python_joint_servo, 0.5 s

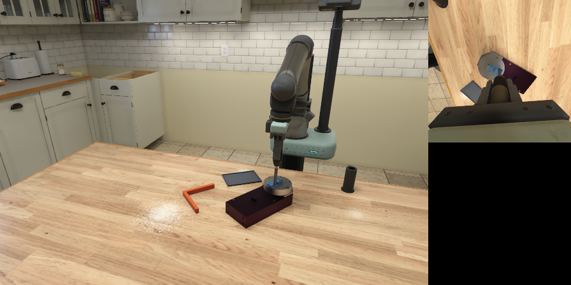R joints -5 34 -8 77 4 69 87, 632 -4 203, 1 -1 -100, 100 0 1, 30. Torso joints 431. Base. Camera 1518 95 608, -87 -32 -38, -34 94 -2
arm.servo_j([-0.090, 0.585, -0.142, 1.350, 0.067, 1.206, 1.518])
arm.gripper.move(0.030)
torso.move(0.431)
base.move(0.000, 0.000, 0.000)

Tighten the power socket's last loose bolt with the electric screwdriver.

arm.servo_j([-0.084, 0.595, -0.138, 1.347, 0.076, 1.208, 1.512])
arm.gripper.move(0.000)
